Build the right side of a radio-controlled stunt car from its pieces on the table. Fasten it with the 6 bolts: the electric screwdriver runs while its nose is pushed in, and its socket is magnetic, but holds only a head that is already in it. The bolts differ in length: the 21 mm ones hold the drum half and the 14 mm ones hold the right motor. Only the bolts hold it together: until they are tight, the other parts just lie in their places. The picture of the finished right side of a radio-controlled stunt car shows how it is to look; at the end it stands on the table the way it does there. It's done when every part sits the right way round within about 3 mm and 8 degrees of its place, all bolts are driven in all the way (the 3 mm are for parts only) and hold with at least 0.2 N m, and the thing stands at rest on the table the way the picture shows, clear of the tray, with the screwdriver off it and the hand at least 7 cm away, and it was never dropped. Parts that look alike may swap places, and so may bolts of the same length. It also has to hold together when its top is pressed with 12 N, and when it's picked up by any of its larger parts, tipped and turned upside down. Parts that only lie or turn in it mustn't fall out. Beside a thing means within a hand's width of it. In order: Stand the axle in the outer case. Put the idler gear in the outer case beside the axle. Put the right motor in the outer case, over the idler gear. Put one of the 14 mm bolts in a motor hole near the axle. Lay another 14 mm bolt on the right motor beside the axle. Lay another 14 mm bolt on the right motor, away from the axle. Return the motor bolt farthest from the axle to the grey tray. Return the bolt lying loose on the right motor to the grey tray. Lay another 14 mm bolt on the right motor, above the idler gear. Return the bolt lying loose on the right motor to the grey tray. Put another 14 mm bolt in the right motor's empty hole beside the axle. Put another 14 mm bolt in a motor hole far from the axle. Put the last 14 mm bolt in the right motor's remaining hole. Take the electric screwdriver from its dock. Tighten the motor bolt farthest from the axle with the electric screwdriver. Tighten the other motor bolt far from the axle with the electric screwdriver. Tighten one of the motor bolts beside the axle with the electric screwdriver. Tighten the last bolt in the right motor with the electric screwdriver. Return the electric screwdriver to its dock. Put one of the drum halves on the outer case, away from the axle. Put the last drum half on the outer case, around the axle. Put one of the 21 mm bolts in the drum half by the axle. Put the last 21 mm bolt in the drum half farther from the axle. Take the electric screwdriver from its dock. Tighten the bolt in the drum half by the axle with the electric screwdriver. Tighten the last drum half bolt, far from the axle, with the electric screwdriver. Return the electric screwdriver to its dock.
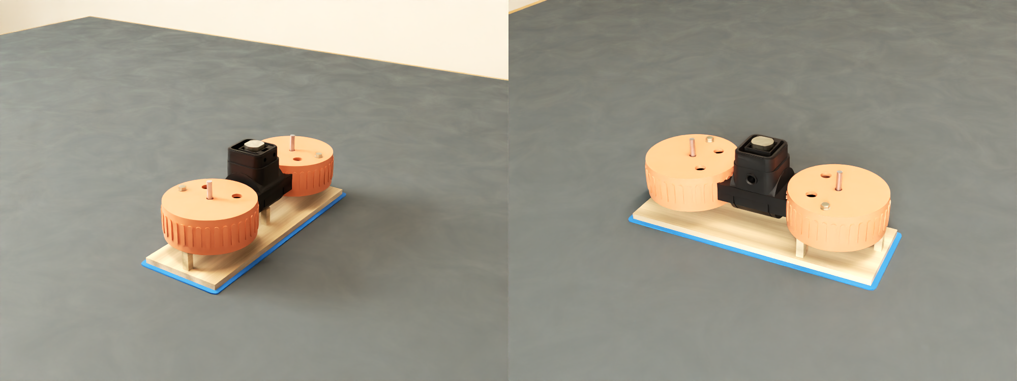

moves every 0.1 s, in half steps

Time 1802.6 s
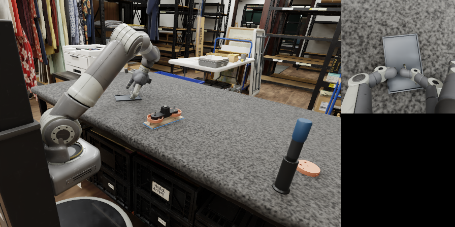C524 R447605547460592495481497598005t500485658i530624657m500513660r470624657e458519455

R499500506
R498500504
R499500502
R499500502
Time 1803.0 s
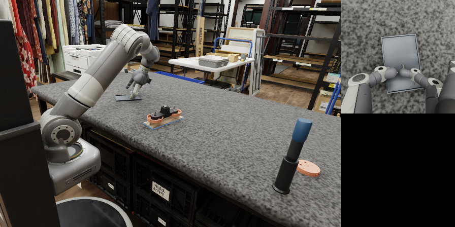C524 R447605547460592495481497598005t500485658i530624657m500513660r470624657e458519456

hold
hold
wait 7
R501498498
hold
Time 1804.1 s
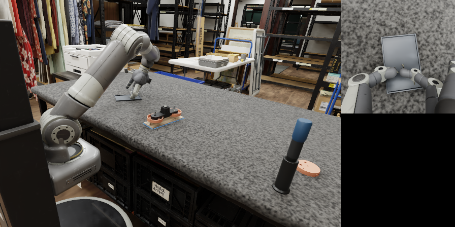C524 R447605547460592495481497598005t500485658i530624657m500513660r470624657e458519456

R502494496
R507488499
R512482502
R517480502
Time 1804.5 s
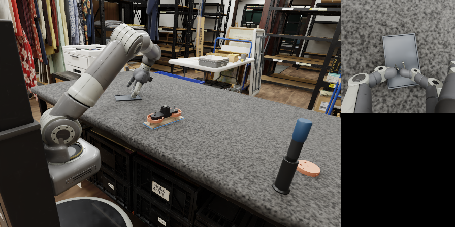C524 R449602547460592495481497598005t500485658i530624657m500513660r470624657e458519456

R518480501
R515484501
R510490503
hold
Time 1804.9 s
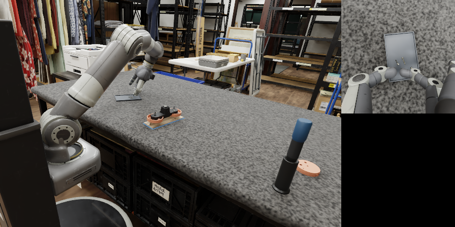C524 R452599548460592495481497598005t500485658i530624657m500513660r470624657e458519456

hold
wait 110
R499500497500498500500
R498500499500494500500
R496502498502488501500
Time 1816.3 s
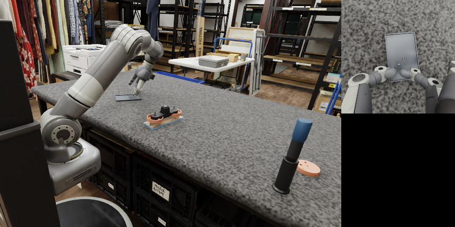C524 R452599547461592494478497598005t500485658i530624657m500513660r470624657e458519456

R494504499502482501500
R492504498502476501500
R489506499502472501500
R488508498502468501500
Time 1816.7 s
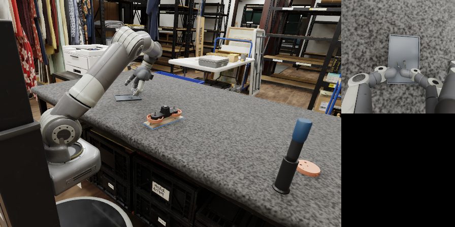C524 R450600547461591489462495592005t500485658i530624657m500513660r470624657e459521459

R486510497500466500500
R488510498500470500500
R490510497502474501500
R492512498502478501500
